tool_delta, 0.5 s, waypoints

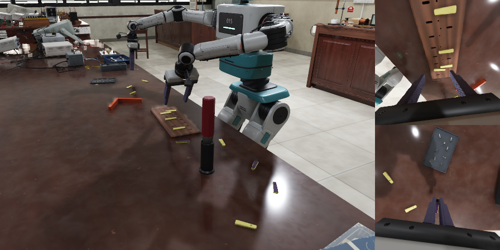R -359 420 1854, -9 100 -1, -31 -2 95, 10. L -52 410 1194, -20 85 48, -93 0 -38, 80. Base. Camera 489, 0 40 91, 100 0 0

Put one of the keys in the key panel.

R477387476508503431491 L422451501496427497464 B500500500
